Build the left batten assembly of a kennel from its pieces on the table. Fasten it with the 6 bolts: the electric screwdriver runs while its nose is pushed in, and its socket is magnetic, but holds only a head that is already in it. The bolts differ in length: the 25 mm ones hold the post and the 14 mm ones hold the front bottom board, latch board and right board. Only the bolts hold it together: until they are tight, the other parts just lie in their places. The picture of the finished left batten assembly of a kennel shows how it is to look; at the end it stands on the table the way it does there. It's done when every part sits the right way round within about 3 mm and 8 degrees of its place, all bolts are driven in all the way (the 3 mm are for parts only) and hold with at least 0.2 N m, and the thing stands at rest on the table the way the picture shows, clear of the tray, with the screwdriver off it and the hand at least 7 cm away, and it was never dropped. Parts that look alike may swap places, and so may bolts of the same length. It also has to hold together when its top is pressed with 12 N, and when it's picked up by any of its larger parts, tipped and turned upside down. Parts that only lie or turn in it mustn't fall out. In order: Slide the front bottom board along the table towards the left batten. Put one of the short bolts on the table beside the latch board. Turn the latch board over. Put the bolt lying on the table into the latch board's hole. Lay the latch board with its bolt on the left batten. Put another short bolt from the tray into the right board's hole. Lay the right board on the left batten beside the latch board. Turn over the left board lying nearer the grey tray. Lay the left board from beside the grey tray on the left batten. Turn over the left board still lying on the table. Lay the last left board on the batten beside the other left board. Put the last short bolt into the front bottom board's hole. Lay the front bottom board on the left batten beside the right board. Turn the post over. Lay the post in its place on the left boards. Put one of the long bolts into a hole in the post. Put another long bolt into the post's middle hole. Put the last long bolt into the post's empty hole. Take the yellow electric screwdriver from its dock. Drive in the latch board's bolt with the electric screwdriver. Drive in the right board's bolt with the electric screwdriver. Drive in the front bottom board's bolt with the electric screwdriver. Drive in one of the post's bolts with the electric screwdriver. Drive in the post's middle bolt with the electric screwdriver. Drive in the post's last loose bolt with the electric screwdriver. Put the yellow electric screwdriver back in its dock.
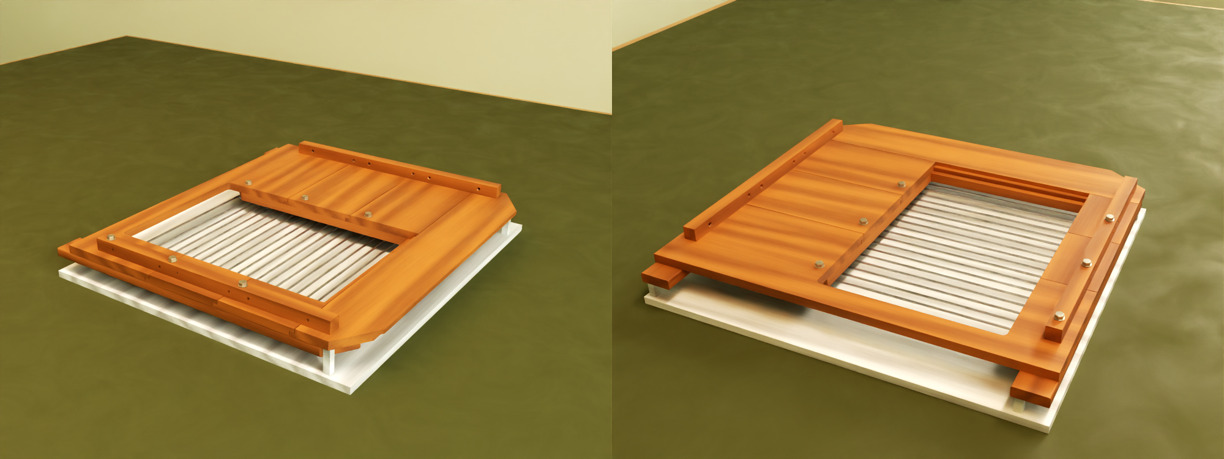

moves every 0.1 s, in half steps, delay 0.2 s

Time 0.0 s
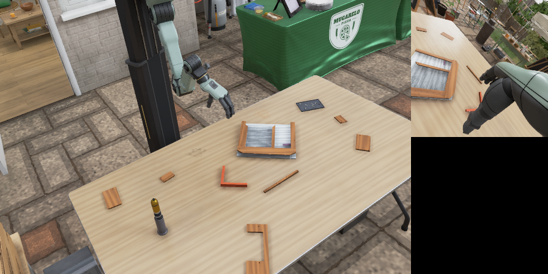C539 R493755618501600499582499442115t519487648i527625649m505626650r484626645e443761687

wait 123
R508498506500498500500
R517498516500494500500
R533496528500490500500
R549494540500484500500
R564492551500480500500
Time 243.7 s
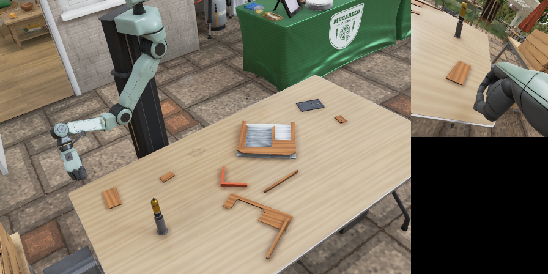C539 R316811574514599503532499405000t522548628i525564631m508552586r486549577e356777655

hold
hold
hold
hold
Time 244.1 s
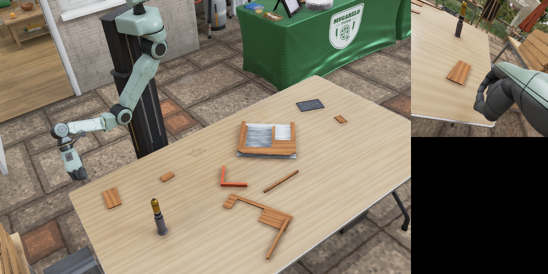C539 R316811574513599504532499405000t522548628i525564631m508552586r486549577e356777655

hold
hold
hold
hold
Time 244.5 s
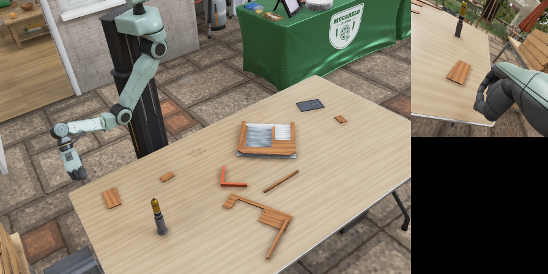C539 R316811574513599504532499405000t522548628i525564631m508552586r486549577e356777655

hold
hold
R504500501
R521506507
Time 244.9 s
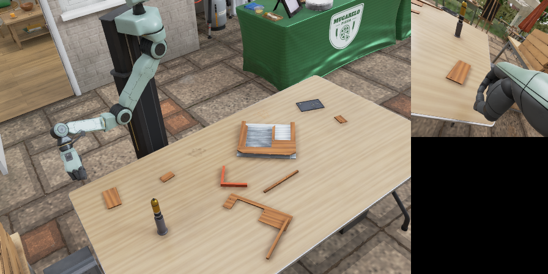C539 R316811574513599503532499405000t522548628i525564631m508552586r486549577e356777655

R543514513
R567526519498498501500
R581534523
R587544523
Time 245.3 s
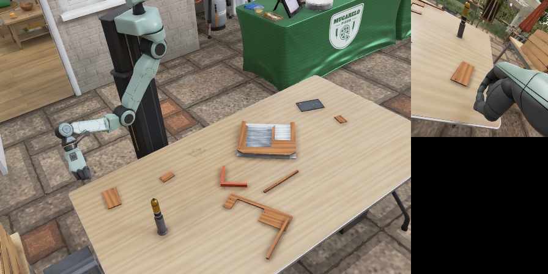C539 R323813576513599503532499405000t522548628i525564631m508552586r486549577e359781657

R584548524498500501500
R579554522
R570554520499498498500
R547548514
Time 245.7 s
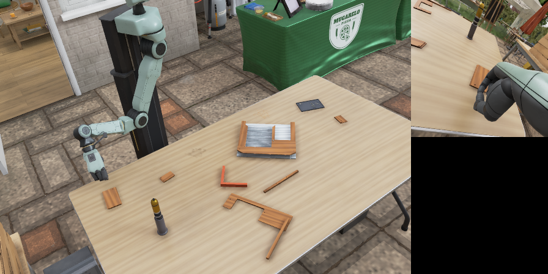C539 R341823581512599501532498405000t522548628i525564631m508552586r486549577e374794666

R522540506
R509528502
R502514501
R500506500
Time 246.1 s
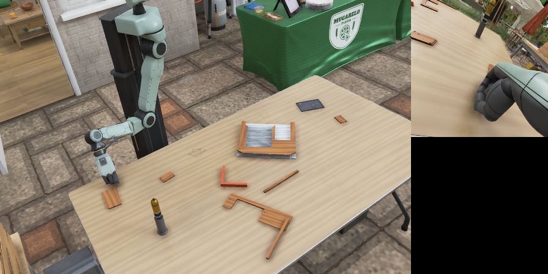C539 R350833584513599502533497406000t522548628i525564631m508552586r486549577e382799673

hold
hold
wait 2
R501502502
hold
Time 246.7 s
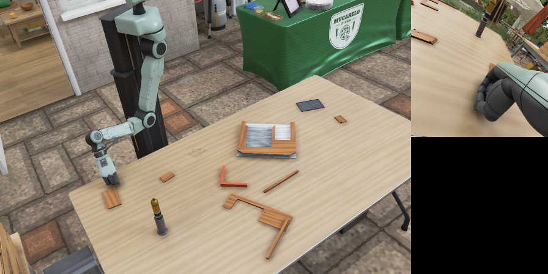C539 R350834584513599502533497406000t522548628i525564630m508552586r486549577e383799673

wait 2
Rt500501500
Rt500501500i500499500
Rt500499500i500501500
hold
Ri500501500
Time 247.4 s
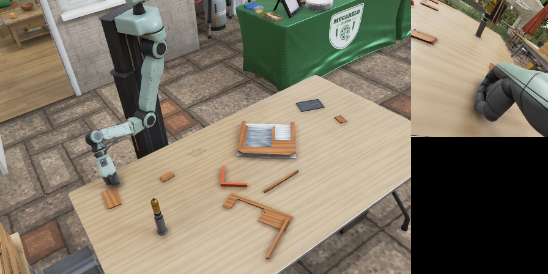C539 R350834584513599501533497406000t522548628i525564630m508552586r486549577e383800673

Rt500498500i500502500
Rt500497500i499503500
Rt500493501i499507501
Rt500492501i499508501m500500502r500500502
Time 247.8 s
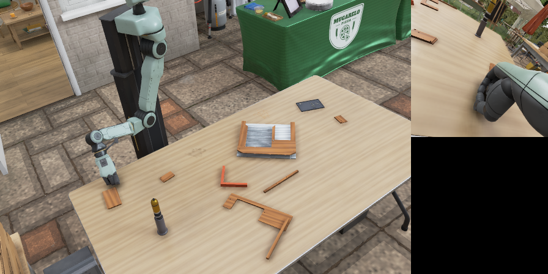C539 R350834584513599502533497406000t522548628i525565630m508552586r486549577e383800673

Rt500492501i499507501
Ri499505501m500500502r500500502
Rt500497502m500500502r500500502
Rt500501501i500499500r500500501
